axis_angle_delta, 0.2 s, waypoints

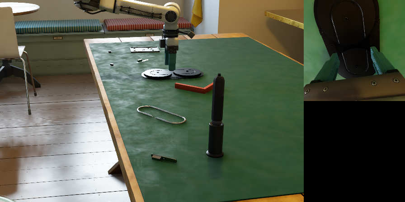R 901 10 47, 0 1 -100, -62 -78 0, 74. Base. Camera -572 -1233 578, 69 63 -34, 68 -74 0

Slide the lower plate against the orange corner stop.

position: 0.1 -0.1 0.0
